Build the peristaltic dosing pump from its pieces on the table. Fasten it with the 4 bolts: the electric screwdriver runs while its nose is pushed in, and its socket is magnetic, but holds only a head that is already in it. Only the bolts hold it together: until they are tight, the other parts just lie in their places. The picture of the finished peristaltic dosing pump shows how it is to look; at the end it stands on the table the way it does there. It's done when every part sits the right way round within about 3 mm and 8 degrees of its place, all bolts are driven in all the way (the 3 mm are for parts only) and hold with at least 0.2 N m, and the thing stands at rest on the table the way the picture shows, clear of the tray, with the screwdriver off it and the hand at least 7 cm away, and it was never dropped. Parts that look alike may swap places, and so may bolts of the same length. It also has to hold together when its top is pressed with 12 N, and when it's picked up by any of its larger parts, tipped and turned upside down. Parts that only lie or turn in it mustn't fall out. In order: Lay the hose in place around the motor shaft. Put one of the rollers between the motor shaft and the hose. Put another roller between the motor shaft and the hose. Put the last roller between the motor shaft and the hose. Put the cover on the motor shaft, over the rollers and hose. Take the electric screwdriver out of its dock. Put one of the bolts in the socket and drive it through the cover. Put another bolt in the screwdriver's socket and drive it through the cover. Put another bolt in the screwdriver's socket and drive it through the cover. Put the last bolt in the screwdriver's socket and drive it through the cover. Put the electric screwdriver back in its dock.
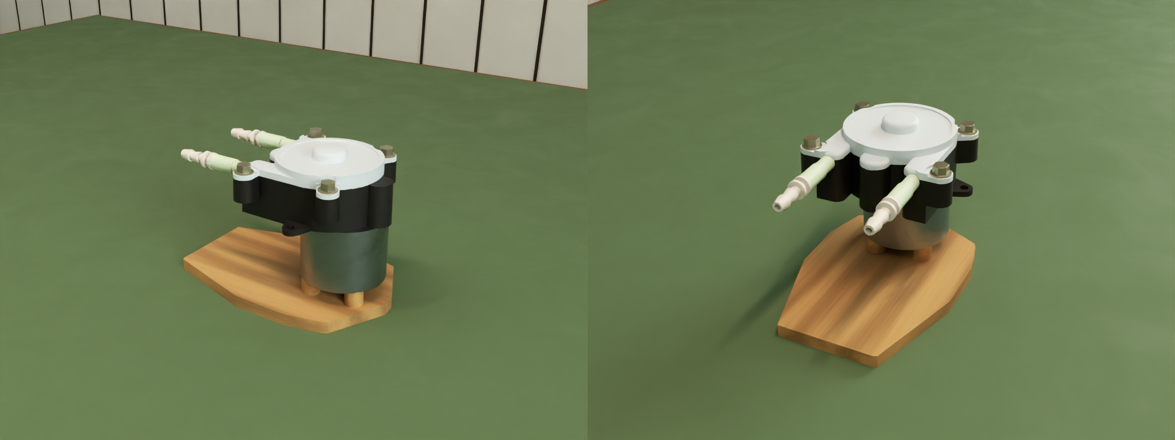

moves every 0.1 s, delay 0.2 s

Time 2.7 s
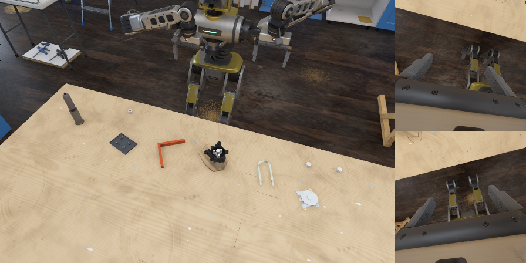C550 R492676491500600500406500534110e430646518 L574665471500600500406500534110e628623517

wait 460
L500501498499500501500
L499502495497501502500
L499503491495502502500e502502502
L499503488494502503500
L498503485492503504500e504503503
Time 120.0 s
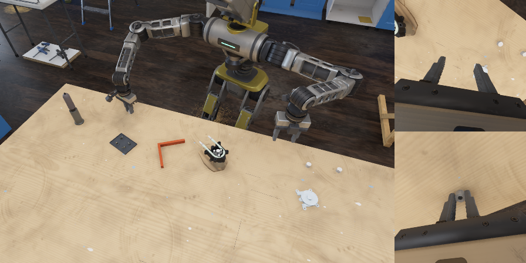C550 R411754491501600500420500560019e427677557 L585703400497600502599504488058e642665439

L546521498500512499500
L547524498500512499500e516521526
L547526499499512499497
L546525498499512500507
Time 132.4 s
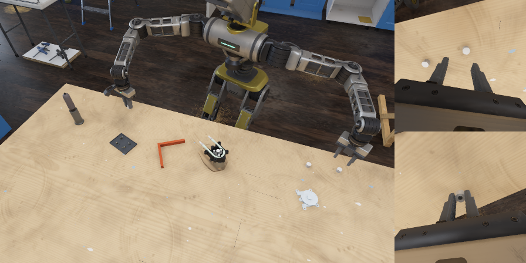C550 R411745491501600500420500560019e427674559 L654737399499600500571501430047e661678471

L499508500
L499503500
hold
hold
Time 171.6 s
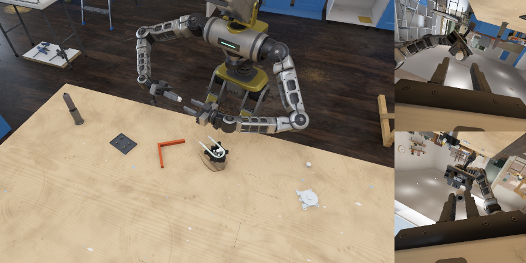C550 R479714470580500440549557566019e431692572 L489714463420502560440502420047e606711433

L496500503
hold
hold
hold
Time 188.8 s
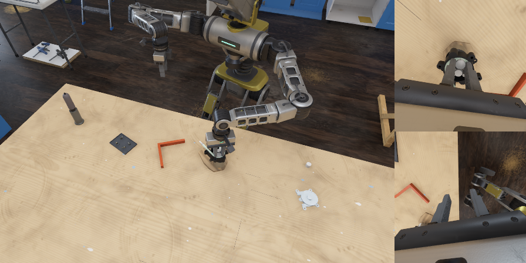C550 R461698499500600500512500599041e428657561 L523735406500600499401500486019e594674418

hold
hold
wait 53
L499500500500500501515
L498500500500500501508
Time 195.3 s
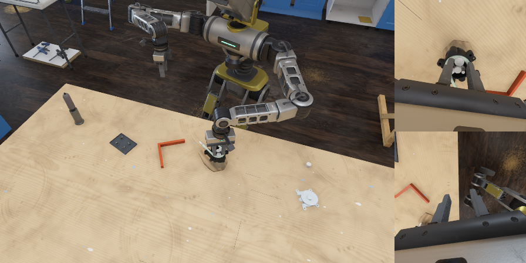C550 R461698499500600500513500599041e428657561 L523731406500600499401500485027e594673418

L534487503500477500505
L543495502500472500500
L545498501500470501500
L545499500501469501500
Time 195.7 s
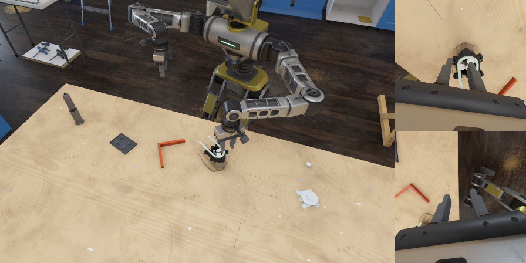C550 R461698499500600500512500599041e428657561 L536723407500600498410499457032e607669420

L545498499501469500500
L545500500501469500500
L545502501500470500503
L546502500500470500500
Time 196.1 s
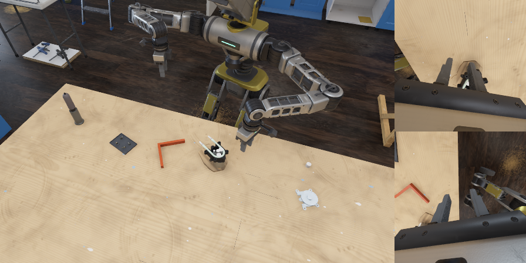C550 R461698499500600500513500599041e428657561 L555723407499600499439499421032e625669427

L546501498500470500500
L545503499500469500500
L545506500501469500504
L546510499501470500500
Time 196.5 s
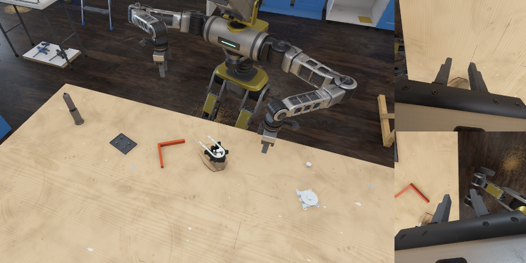C550 R461698499500600500513500599041e428657561 L573723406499600498474498403035e637669435

L547514498500470500500
L547515498500470500500
L546514498500470500504
L545513498500470500500e516499526
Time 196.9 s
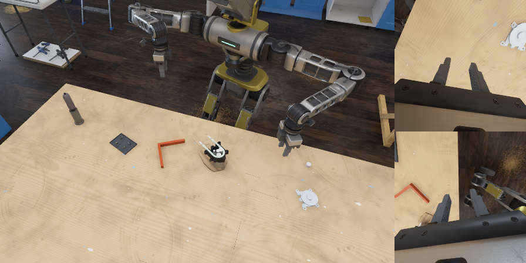C550 R461698499500600500513500599041e428657561 L595729406499600499525499403039e652667451

L545513497500469500500
L545514499500469500500
L544515501500471500503
L535518501500478500500e506500514
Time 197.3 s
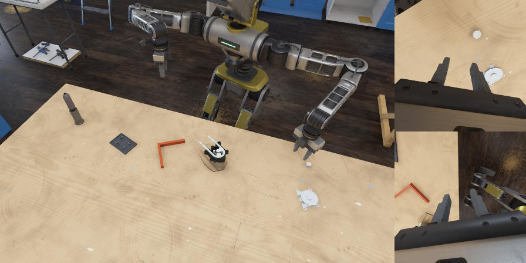C550 R461698499500600500513500599041e428657561 L614735405499600499565500424043e658666461

L522519500500486499500
L510517499500493499500
L503512501
L500506501
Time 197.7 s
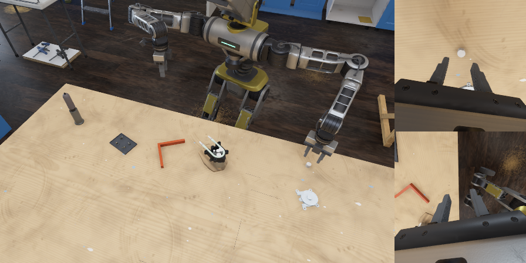C550 R461698499500600500513500599041e428657561 L625742405500600499581499442046e659666465

L500502500500500500504
hold
L499500500500500500497
hold
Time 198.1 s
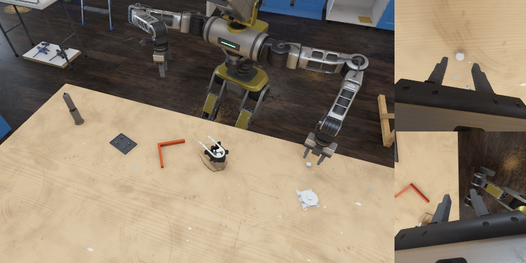C550 R461698499500600500513500599041e428657561 L625744405500600499582499442050e659666464

L500500500
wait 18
L500501500500500500495
L500506500
L500511500500500500490
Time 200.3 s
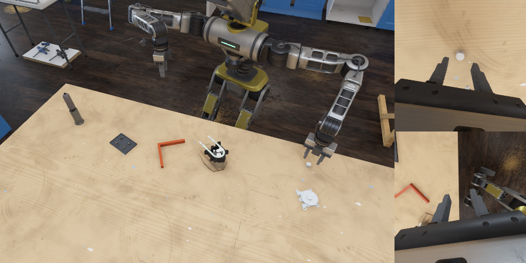C550 R461698499500600500513500599041e428657561 L625744405500600499582499442047e659666464

L501516500
L502518501500500500497
L501515502
L500510501
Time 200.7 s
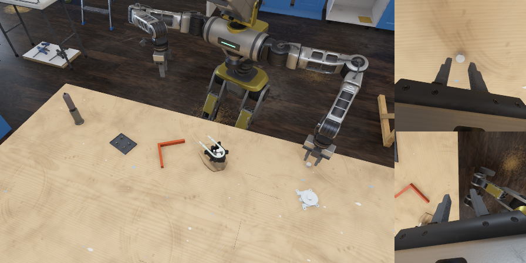C550 R461698499500600500513500599041e428657561 L625749405500600499582499442032e658666462

L500505500
L500502500
hold
L500500500500500500479
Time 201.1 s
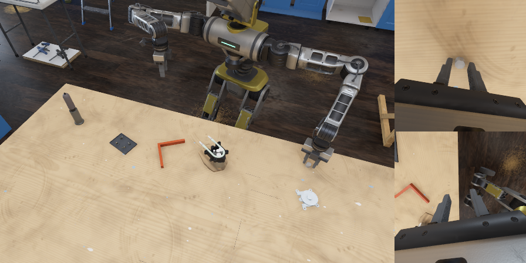C550 R461698499500600500513500599041e428657561 L625753405500600499582499442032e658666461

hold
hold
hold
hold
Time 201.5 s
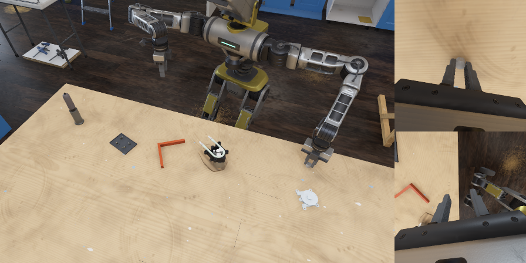C550 R461698499500600500513500599041e428657561 L625753405500600499582499442019e658666461

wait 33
L499495501
L499487502
L493477501500502500500
L485470501500505500500
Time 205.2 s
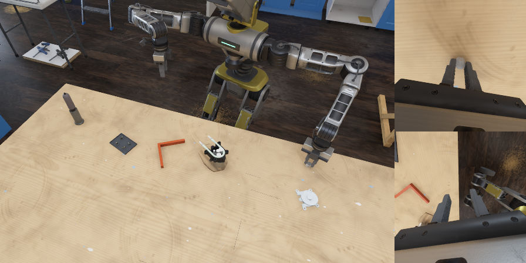C550 R461698498500600500513500599041e428657561 L625752406500600499582499442019e658666462

L473469501500510500500e499504498
Re500498500 L462472501500514500500
L455474501500516500500e492505481
L454475503500517500500
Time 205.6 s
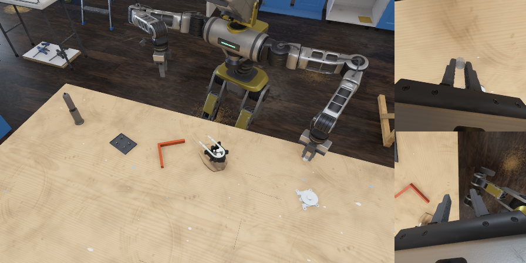C550 R461698499500600500513500599041e428657561 L617740406500600499575499434019e659666463

L455475504501517500500
L455472503501517500500
L454472502500516500500
L451473503500516500500
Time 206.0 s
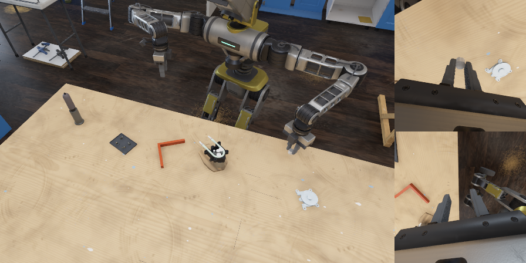C550 R461698499500600500513500599041e428657561 L595727407500600499554499416019e652668451

L450478503500517501500
L450484503500518501500e468497467
L450489502500518500500
L449493501500518500500
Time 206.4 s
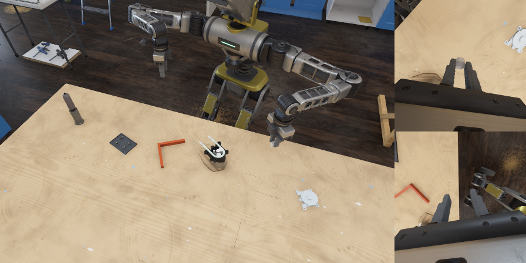C550 R461698499500600500513500599041e428657561 L577718409499600499534499406019e644669441

L449499501500518500500e459498473
Re500502500 L449502502499518500500
L449506504499518501500e456500479
L449509505500519500500
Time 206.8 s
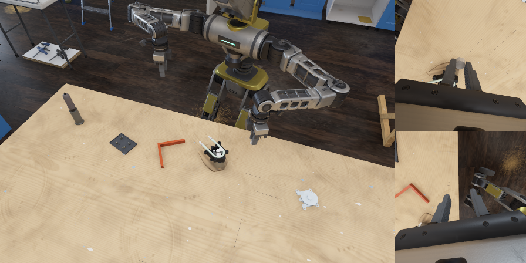C550 R461697498500600500512500599041e427656561 L552716410500600499504499400019e622668425

L448509504500519501500
L448513504500519501500
L453514502499517500500
L460516503499514500500
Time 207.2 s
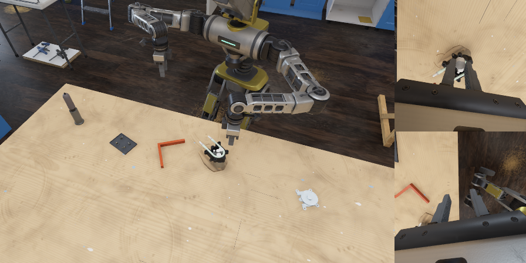C550 R461698499500600500513500599041e428656561 L530720412499600499476499403019e602669419

L475517502500509501500
L490515500
L499510499
hold
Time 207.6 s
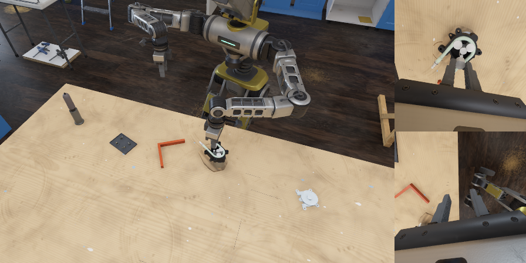C550 R461698499500600500512500599041e428656561 L518726412499600499463499407019e591672418

hold
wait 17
L500501499
L500502499
L500503499
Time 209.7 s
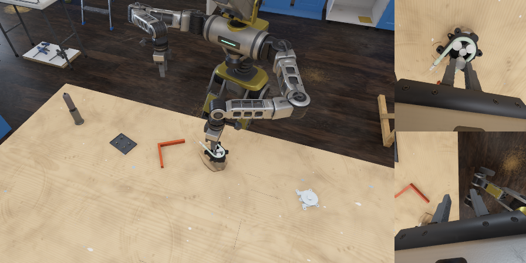C550 R461698499500600500513500599041e427656561 L518728412499600499463499407019e591673418

L500504499
L501505499
L501506499
L501506499
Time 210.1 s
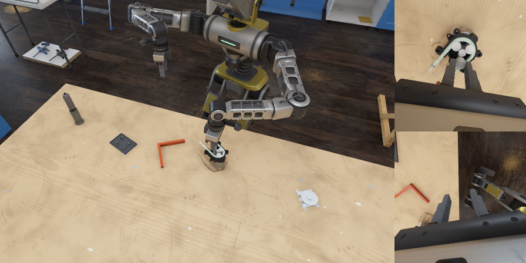C550 R461698499500600500513500599041e427656561 L518729412499600499463499407019e591673418

L500505500
L500505500
L499505500
L500505500
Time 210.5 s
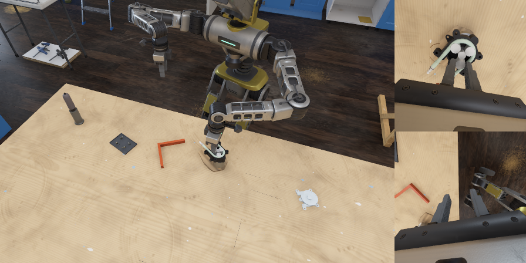C550 R461698499500600500513500599041e427656561 L519731411499600499463499407019e591674418

L500504499
L500504499
L500504499
L500503499
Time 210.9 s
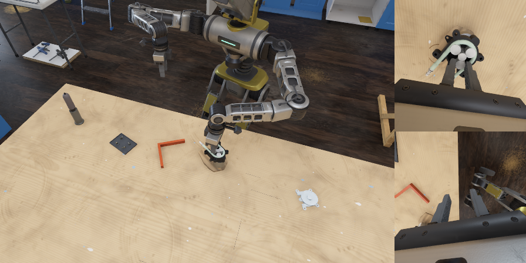C550 R461698499500600500512500599041e427656561 L519733412499600499463499407019e591675418

L500502499
hold
hold
hold
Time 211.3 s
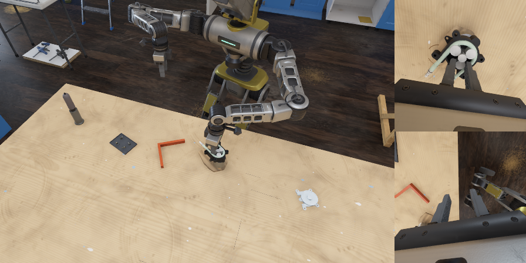C550 R461698499500600500513500599041e427656561 L519735412499600499463499407019e591676418

hold
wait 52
L500500499499500500515
L500500499499500500508
hold
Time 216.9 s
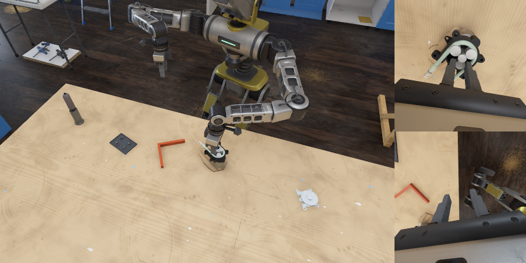C550 R461698499500600500513500599041e427656561 L519735412499600499463499407019e591676418

hold
L500497500
L500492500
L501484500
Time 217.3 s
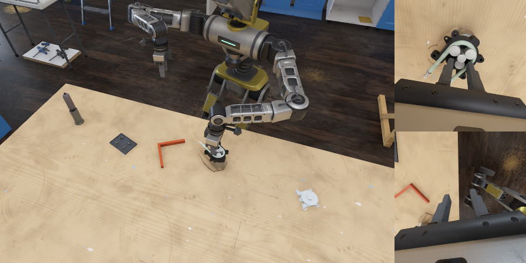C550 R461698499500600500513500599041e427656561 L519735411499600499463498407027e591676418

L504476500500499500500
L514476498500498500504
L530486494501496500500
L542495491501494500503
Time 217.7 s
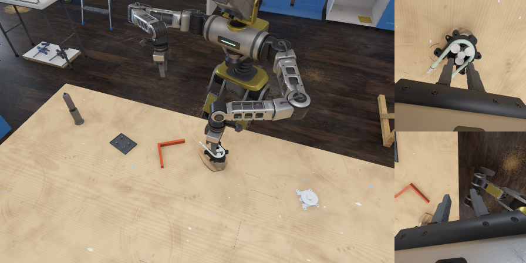C550 R461698499500600500513500599041e427656561 L520727411498600498464498407027e594672418

L547499490500494500500
L547499490500494499506
L548499489500494499500
L549499488501493500506
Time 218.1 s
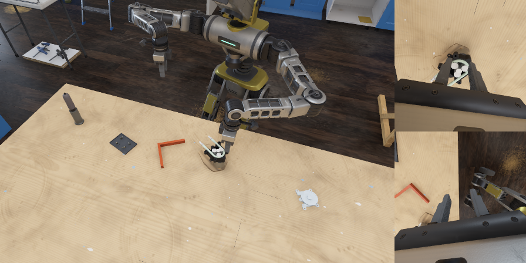C550 R461698498500600500512500599041e428656561 L535724408498600499470498405034e607671420

L549500487501493500500
L549501485500494500506
L548501484500494499500
L545503482500493499507
